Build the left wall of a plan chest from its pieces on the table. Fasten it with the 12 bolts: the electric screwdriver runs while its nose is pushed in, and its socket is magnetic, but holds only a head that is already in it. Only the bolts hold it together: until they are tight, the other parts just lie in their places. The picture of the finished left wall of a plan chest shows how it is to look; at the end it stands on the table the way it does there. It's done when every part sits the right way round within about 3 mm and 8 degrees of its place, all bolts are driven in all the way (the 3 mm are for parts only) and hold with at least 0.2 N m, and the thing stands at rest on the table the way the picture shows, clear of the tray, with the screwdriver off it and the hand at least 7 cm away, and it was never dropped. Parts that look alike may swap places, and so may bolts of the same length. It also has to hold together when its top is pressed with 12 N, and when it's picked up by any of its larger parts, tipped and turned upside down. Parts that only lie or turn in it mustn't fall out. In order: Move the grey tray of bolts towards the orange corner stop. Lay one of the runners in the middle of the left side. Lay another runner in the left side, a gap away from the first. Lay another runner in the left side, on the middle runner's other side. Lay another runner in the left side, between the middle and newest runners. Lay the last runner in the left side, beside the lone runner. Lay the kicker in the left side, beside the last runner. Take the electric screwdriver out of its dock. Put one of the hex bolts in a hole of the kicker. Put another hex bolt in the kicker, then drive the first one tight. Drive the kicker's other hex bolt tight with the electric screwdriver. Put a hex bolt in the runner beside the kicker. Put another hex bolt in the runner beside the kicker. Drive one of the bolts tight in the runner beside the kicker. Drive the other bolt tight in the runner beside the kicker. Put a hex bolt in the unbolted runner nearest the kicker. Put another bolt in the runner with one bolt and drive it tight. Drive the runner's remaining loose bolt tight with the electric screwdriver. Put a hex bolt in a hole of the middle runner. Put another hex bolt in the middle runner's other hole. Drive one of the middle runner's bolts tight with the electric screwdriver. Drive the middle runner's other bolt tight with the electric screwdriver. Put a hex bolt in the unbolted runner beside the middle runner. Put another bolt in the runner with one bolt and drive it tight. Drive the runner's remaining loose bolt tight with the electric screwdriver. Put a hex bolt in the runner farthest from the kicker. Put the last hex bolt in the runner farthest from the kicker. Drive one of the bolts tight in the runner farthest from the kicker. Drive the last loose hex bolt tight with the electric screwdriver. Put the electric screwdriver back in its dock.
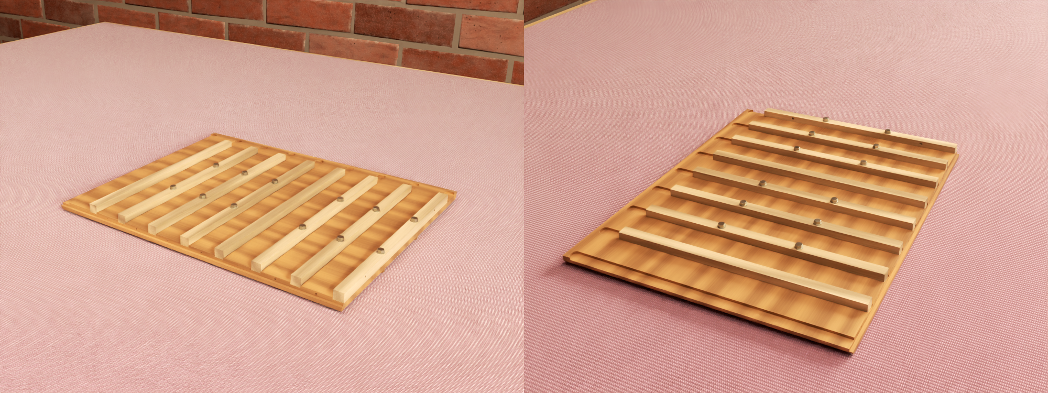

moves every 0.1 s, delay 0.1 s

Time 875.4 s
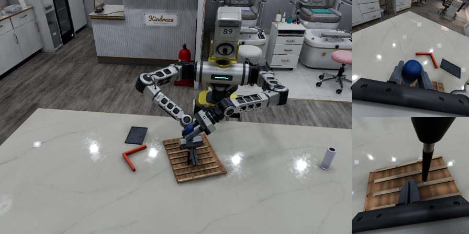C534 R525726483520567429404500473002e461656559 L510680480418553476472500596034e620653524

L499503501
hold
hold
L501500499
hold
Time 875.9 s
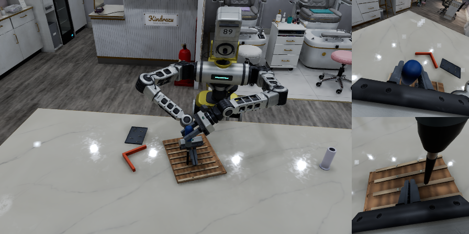C534 R525726483520567429404500473002e461656559 L509681481418553476472500596034e620653524

hold
hold
hold
hold
hold
hold
L500500500
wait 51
L500501500
L500502500
L501503500
L501503500
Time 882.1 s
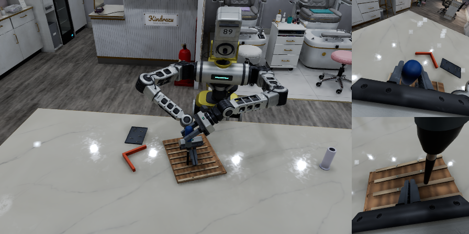C534 R525726483520567429404500473002e461656559 L509681481418553476472500596034e620653524

L501502500
L501501500
L502501501
L503501501
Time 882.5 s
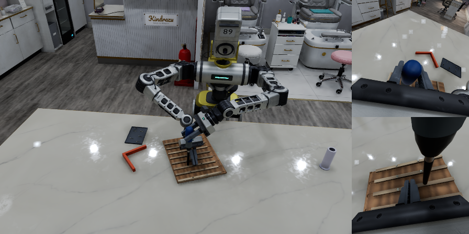C534 R525726483520567429404500473002e461656559 L510682481418553476472500596034e621654524

hold
L502501500
L501501500
L500501500
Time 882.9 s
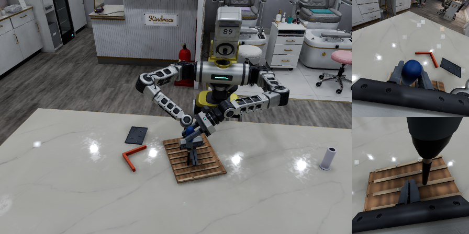C534 R525726483520567429404500473002e461656559 L511682481418552476472500596034e622654524

L499501499
L499501499
L499501499
hold
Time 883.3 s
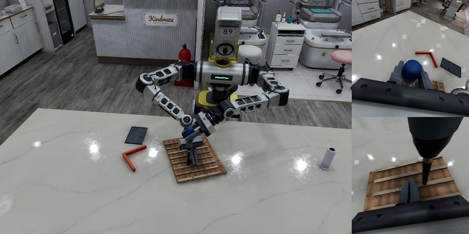C534 R525726483520567429404499473002e461656559 L510682481418552476472500596034e621654524

hold
hold
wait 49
L501502499
hold
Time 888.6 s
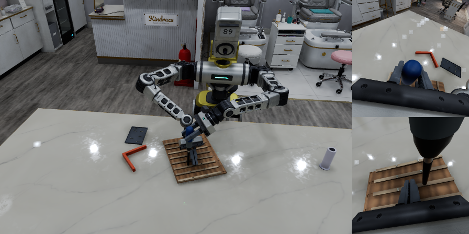C534 R525726483520567429404499473002e461656559 L510682481418553476472500596034e621654524

L500503499
L500504500
L500505500
L500505499
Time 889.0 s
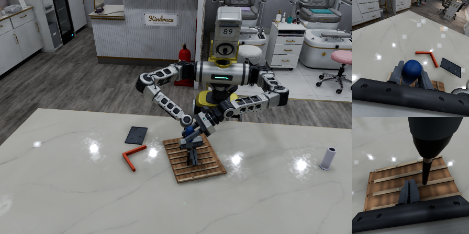C534 R525726483520567429404499473002e461656559 L510682481418552476472500596034e621654524

L500506499
L500507500
L500506500
hold
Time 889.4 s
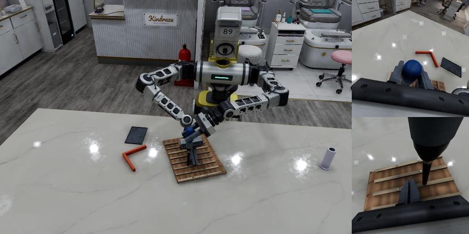C534 R525726483519567429404499473002e461656559 L510683481418552476472500596034e621654524

hold
L499505499
hold
L499505500
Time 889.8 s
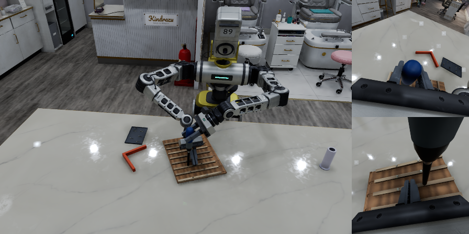C534 R525726483519567429404499473002e461656559 L510683481418552476472500596034e621654524

L499505500
hold
hold
hold
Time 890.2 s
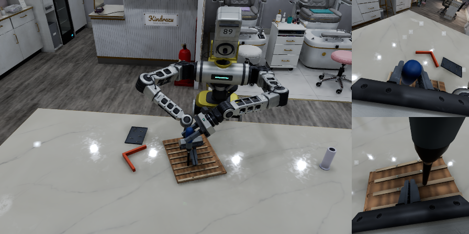C534 R525726483519567429404499473002e461656559 L510683481418552476472500596034e621654524

L499505499
hold
L499505499
L499505499
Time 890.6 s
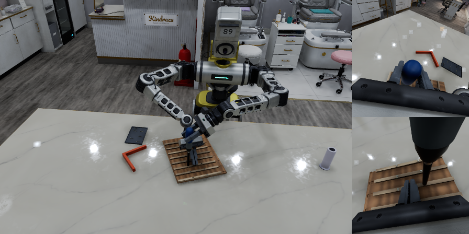C534 R525726483519567429404499473002e461656559 L510683481418553476472500596034e621655524

hold
L500505499
hold
hold
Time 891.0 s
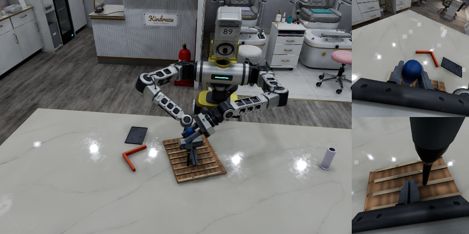C534 R525726483520567429404499473002e461656559 L510684481418552476472500596034e621655524

L499505500
hold
L500505500
hold
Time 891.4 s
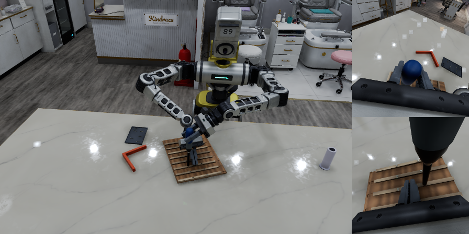C534 R525726483519567429404499473002e461656559 L510684481418552476472500596034e621655524

L500505499
L500506499
hold
L500505500
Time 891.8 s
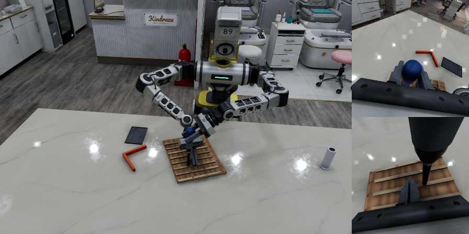C534 R525726483519567429404499473002e461656559 L510684481418552476472500596034e621655524

hold
hold
L500505499
hold
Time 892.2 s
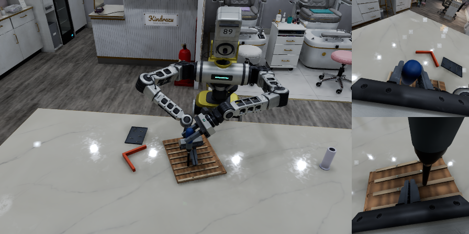C534 R525726483519567429404499473002e461656559 L510684481418552476472500596034e621655524

L499505499
L499506499
hold
hold
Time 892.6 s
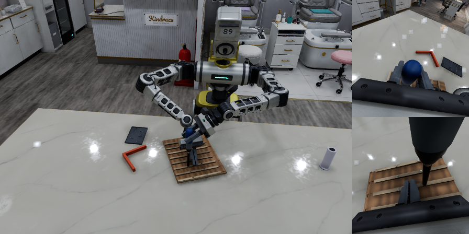C534 R525726483519567429404499473002e461656559 L510684481418552476472500596034e621655524

L499505499
hold
L500505498
L500506498
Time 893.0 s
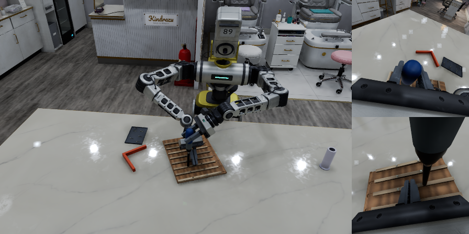C534 R525726483519567429404499473002e461656559 L510684481418553476472500596034e621655524

hold
hold
hold
L500506499
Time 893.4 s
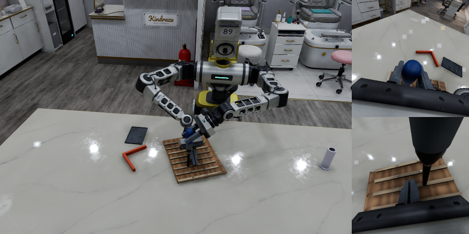C534 R525726483519567429404499473002e461656559 L510684481418552477472499596034e621655524

hold
hold
hold
hold
